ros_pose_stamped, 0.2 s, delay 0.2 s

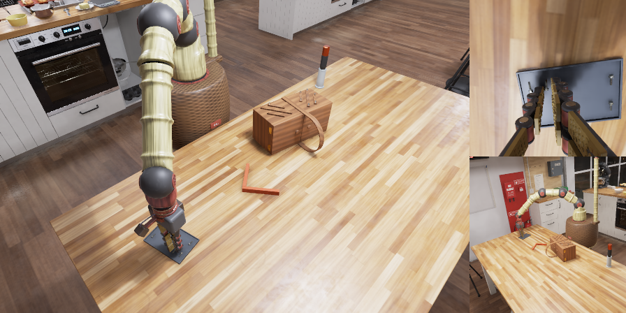R 591 -489 784, 0 0 -100, -99 -15 0, 11. Base. Camera 1090 -685 1587, -55 49 -67, 68 73 -2
pose: {position: {x: 0.5913, y: -0.4887, z: 0.7843}, orientation: {x: -0.759, y: 0.651, z: 0.001, w: 0.001}}
gripper: {position: 0.0107}
base: {forward: 0.0000, left: 0.0000, turn_left: 0.000}

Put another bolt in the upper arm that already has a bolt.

pose: {position: {x: 0.5915, y: -0.4877, z: 0.7809}, orientation: {x: -0.759, y: 0.651, z: 0.001, w: 0.001}}
gripper: {position: 0.0000}
